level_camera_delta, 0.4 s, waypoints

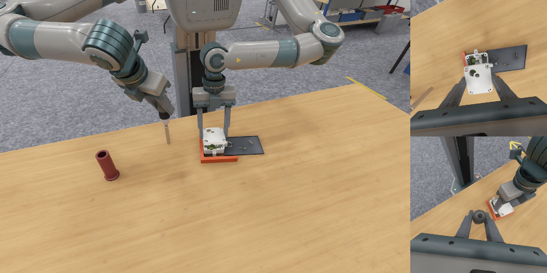R -120 373 518, 22 87 45, 90 0 -45, 32. L 31 499 541, 2 99 -13, 100 -1 8, 74. Base. Camera 589, 0 69 73, 100 0 0

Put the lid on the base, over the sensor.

R500499500500500500490 L500513502500500500490 B500500500
